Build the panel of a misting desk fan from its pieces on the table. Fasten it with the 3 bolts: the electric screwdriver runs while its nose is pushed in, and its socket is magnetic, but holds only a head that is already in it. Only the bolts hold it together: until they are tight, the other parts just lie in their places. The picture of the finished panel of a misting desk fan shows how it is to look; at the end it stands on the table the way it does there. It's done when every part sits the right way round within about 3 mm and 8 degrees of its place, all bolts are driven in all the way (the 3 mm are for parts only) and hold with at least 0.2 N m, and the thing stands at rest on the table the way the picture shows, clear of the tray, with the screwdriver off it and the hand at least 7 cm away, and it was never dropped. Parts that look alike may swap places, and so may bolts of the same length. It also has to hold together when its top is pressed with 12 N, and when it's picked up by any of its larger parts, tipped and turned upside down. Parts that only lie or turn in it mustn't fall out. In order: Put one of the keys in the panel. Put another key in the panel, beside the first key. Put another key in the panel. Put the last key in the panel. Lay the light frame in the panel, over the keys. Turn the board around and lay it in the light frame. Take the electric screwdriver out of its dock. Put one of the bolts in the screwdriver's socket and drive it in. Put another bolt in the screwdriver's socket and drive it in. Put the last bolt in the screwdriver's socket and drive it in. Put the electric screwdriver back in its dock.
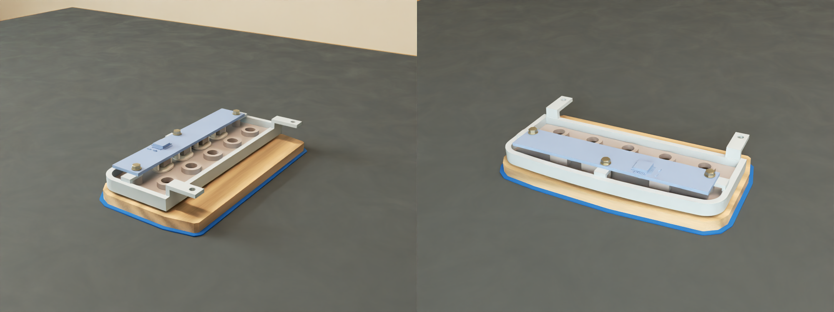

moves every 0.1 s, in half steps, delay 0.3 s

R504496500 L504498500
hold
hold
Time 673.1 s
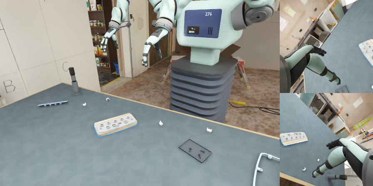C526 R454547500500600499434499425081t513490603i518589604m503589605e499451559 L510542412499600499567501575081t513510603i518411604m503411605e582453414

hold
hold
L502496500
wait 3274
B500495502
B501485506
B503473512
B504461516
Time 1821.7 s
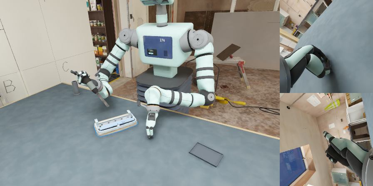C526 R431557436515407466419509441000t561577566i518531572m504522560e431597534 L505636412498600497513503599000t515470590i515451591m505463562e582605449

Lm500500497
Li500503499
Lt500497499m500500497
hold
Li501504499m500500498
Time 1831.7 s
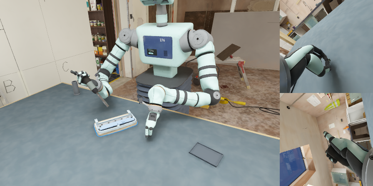C526 R431557436515407466419509441000t561577566i518531572m504522560e431597534 L503629403484599500518502598000t516466590i517455591m505463553e586600441

R526504483 L493480455509512529500
R531508477500498500500 L496486459509512531500
R533508473 L500488466509512531500
R533508473 L505494472509512531500
R531510475502500500500 L510496479511512531500
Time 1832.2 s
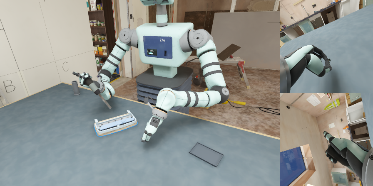C526 R435559432515407466419508441000t561577566i518531572m504522560e434598530 L498622389461591510528501596000t516466589i517455591m505463553e591593434

R531508475 L513496487513512530500
R531510475 L515496494513512530500
R533510475500500502500 L520494498513512530500
R535510476 L524492505513510530500
R535510476 L523492511513510528500
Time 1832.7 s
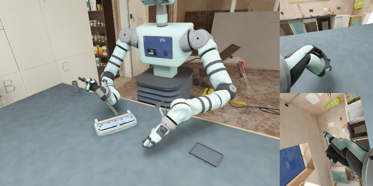C526 R443563424516408465420508441000t561577566i518531572m504522560e440600522 L499621382439575525539501592000t516466589i517455590m505463553e597589431

R531506477 L523494515514510524500
R526506481502500500500 L521496514510510521500
R520506486 L515500512508508517500t501496499
R513500491 L511504511507506513500
R509498495 L507504509505504509500
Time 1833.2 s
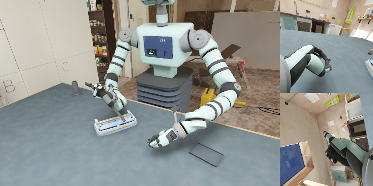C526 R452567417517408466420507441000t561577566i518531572m504522560e448600514 L504619384426553541548500588000t516465589i517456590m505463553e603590434

L503504506
L500504504
hold
L500496504
hold
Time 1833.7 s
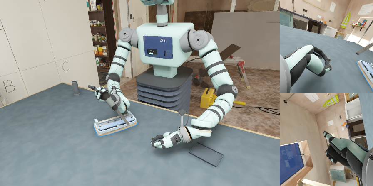C526 R456568414517408465420508441000t561577566i518531572m504522560e451599511 L507621386423542547552501585000t516465590i517455591m505463553e602594438

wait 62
Lt500496498
hold
hold
hold
hold
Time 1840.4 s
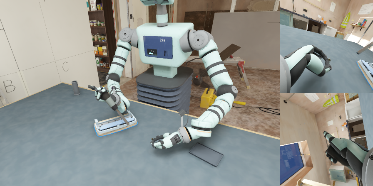C526 R456568414517408465420508441000t561577566i518531572m504522560e451599511 L507621386423543547552501585000t516465590i517455591m505463553e602594439

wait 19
L498496504
L493494505500502498500
L489492509500504496500
L482492514501506494500
L474490519501510490500
L463488522502514486500
